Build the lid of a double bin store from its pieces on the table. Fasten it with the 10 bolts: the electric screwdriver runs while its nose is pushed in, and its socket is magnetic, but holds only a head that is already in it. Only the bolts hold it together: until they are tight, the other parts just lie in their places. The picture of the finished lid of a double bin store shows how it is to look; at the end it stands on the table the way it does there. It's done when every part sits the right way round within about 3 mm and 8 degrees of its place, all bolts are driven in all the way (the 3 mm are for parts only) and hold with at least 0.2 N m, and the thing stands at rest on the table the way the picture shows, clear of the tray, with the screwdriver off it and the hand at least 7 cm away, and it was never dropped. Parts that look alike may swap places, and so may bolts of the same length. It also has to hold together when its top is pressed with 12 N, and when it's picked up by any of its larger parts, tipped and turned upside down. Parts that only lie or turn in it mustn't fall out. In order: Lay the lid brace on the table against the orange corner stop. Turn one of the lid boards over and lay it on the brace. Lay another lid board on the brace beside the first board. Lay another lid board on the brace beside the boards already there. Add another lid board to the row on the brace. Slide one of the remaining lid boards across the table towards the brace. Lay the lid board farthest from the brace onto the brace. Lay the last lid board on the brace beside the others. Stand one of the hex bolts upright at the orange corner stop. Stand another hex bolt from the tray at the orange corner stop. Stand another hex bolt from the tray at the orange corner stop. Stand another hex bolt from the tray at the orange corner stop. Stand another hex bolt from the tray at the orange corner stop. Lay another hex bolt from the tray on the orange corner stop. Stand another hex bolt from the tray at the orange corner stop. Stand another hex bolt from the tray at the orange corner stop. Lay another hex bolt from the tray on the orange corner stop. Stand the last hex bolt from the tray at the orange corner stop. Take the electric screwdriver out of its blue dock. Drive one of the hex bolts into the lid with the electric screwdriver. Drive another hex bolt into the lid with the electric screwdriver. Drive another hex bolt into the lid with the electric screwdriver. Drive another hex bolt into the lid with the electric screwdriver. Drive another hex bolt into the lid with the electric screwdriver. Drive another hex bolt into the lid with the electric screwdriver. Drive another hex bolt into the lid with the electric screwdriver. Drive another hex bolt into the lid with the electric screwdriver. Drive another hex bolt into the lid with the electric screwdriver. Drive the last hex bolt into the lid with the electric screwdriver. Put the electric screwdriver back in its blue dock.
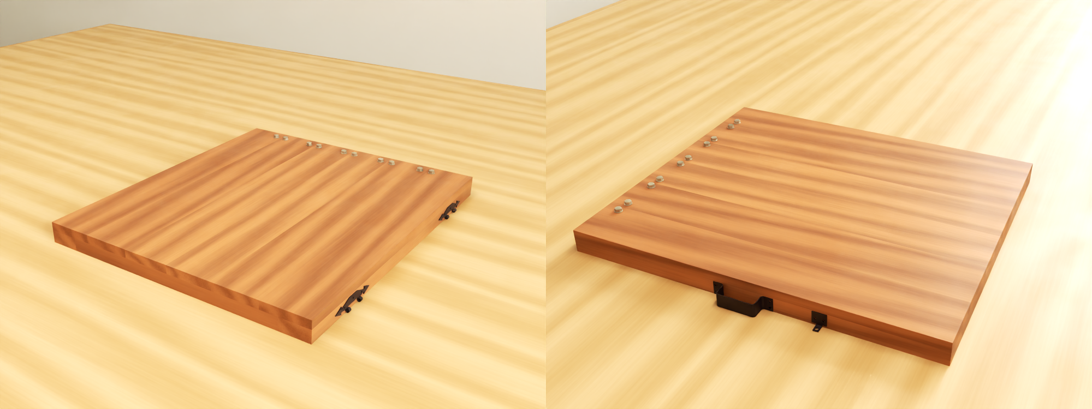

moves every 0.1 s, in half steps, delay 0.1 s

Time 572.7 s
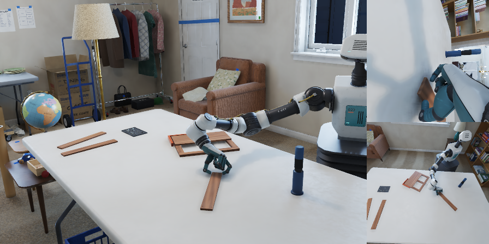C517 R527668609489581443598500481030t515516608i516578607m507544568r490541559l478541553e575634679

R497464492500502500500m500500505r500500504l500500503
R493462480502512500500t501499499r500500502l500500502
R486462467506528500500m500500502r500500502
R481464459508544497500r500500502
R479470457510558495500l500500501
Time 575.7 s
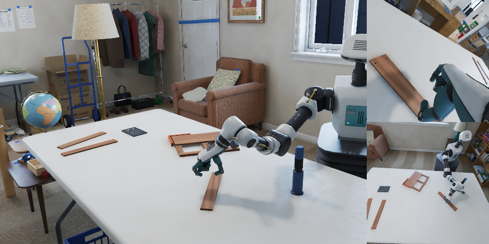C517 R518656578500600504400500501030t516516607i516578608m507544574r490541566l479539560e597640625

R510500499494528500500
R510502497496522500500
R510500499498514500500
R508500499500508500500
R506500500
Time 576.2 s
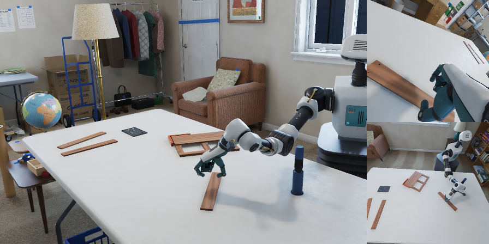C517 R519657577500600500402500521030t516516607i516578608m507544574r490541566l479539560e599639622

hold
hold
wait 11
R504498502
R504512504
R506528504
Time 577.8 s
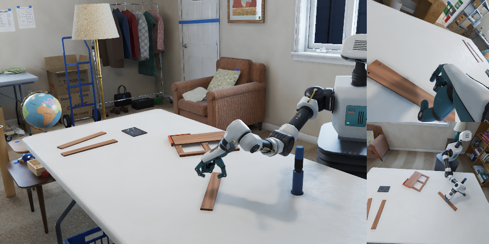C517 R520658577500600500402500521030t516516607i516578608m507544574r490541566l479539560e599640622

R508542503
R508546501
R506542502
R502536502500500502500
R502526504
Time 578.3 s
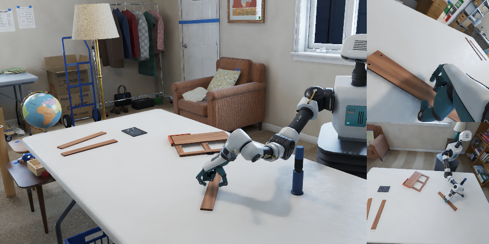C517 R521668577500600500402500521030t516516607i516578608m507544574r490541566l479539560e601645625

R504518502
R504506502
Ri500501500
hold
Rt500499500
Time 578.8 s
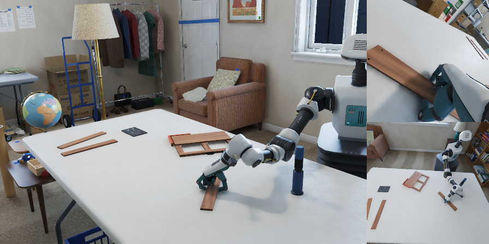C517 R521672577500600500402500521030t516516607i516578607m507544574r490541566l479539560e601647626

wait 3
Rt500502500i500497500
R502500502t500504499i500496499
Rt500508499i501492498m500500497r500500497l500500498
R502498502t501511498i502489497
Rt501508499i501493499m500500497r500500497l501500497
Rt501509498i501492498m500500497r500500497l501501497
Rm500500497
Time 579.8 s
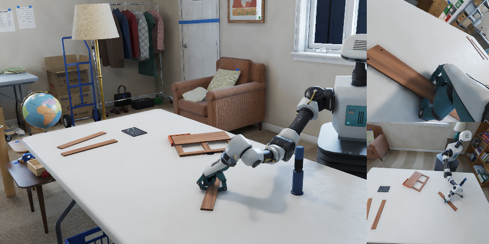C517 R521672577500600500402500521025t516519606i517574607m507544570r490541562l479539556e601647626

Rt501511497i501490497m500500497r500500497l500500498
Rm500500497r500500497l500500498
Rm500500497l500500498
Rt501511497i502489497m500500497r500501497l500501498
R502498502m500500497l500501498
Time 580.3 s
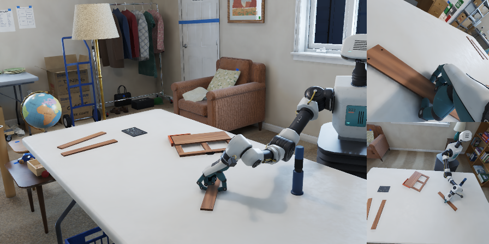C517 R521672577500600500402500521024t516520606i516575607m507544566r490541558l479540553e601647626

hold
Rm500501498r500501499l500501499
Rl500501499
Rr499501499
Rr499501499
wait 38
R502496502
R502492502
R502486502
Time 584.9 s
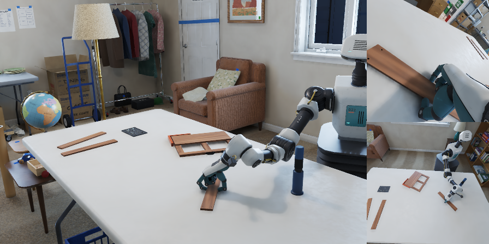C517 R521672577500600500402500521025t516520606i517575607m507545563r490543556l478542551e601647626

R504480502
R504474502i501489497
R502468502t501511497
R500460504
R499454510500496500500
